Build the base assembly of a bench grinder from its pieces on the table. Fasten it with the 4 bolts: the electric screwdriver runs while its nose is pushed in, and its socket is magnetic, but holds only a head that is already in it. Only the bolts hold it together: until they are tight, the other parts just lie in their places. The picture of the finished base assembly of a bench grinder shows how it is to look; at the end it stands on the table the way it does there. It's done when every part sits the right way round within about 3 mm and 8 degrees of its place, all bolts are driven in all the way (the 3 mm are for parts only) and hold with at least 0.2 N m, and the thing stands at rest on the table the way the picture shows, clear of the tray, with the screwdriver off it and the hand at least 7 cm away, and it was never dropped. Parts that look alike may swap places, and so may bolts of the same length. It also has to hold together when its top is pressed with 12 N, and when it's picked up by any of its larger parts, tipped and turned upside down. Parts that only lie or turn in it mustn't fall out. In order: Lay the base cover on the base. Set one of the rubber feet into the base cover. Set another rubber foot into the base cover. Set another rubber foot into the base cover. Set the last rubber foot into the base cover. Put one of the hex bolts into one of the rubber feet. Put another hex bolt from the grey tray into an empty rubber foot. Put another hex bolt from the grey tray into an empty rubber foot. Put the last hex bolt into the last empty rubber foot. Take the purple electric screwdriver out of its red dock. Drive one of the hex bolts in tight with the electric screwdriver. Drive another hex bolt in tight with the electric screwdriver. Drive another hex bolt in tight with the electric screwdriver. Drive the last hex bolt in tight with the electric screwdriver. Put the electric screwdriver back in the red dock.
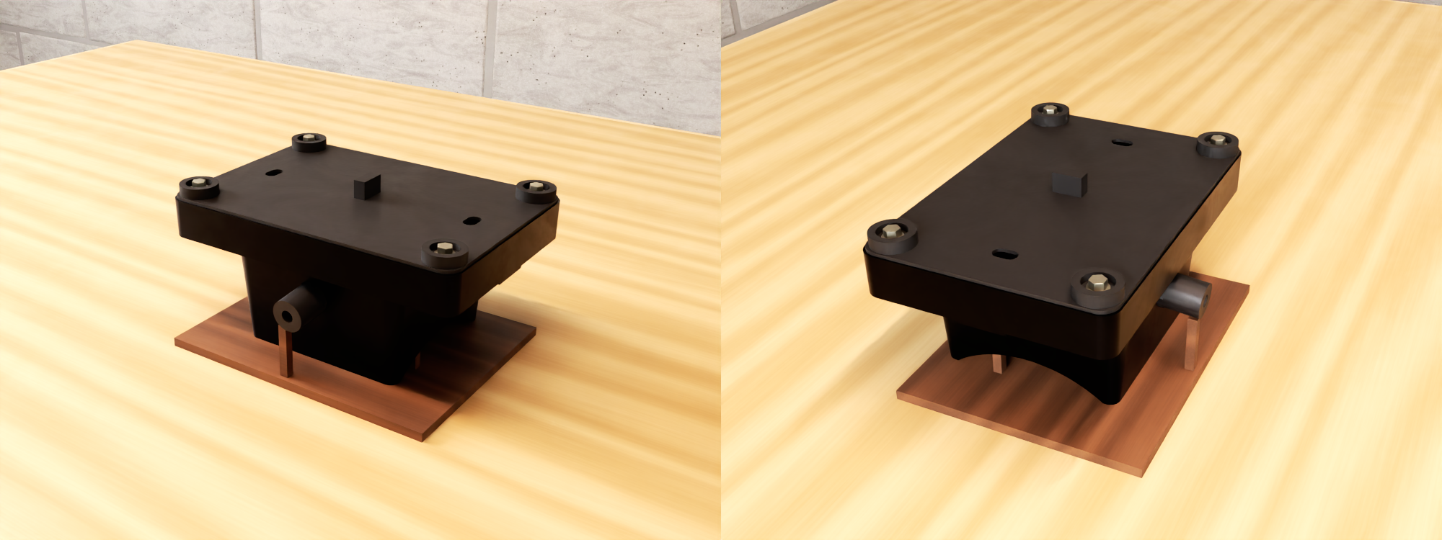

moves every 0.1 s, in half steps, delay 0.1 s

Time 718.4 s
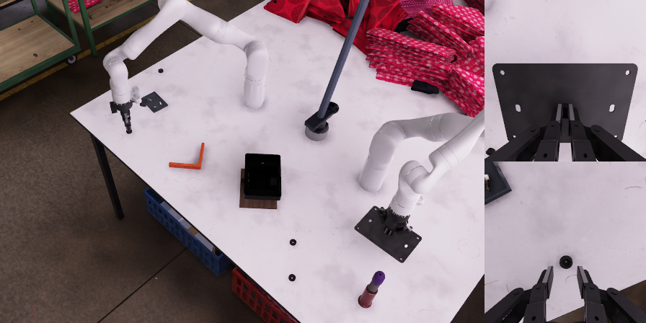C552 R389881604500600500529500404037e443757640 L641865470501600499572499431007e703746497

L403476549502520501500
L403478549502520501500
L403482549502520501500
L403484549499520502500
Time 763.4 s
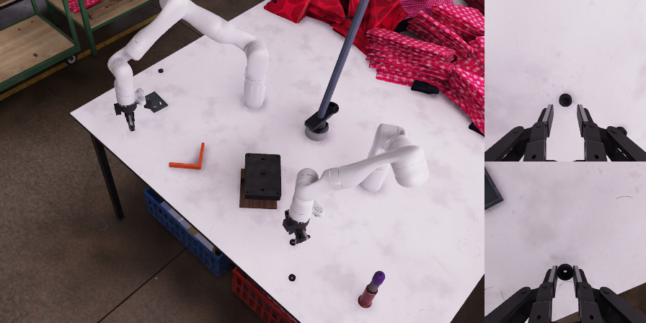C552 R395880601499600499529499404024e446754639 L561881471500600499547500412037e627759458

R597474465501500498500
R598472463
R596472462e559456475
R597472460
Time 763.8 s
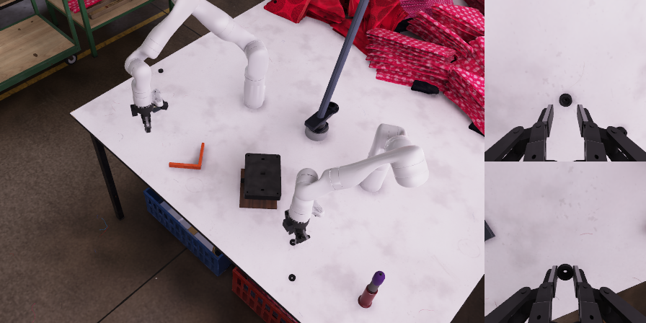C552 R414874593499600500529500404024e457743636 L561881471500600499547500412037e626760458

R596472462
R595474464
R594472461
R596474462
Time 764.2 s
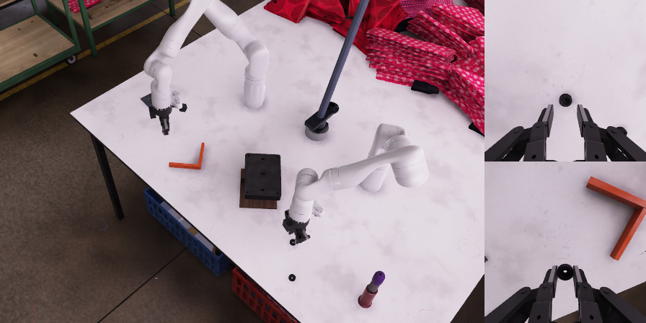C552 R434869585499600499529500404024e470735631 L561881471500600499547500412037e626760458

R596474462
R598474463
R598474463
R599476461
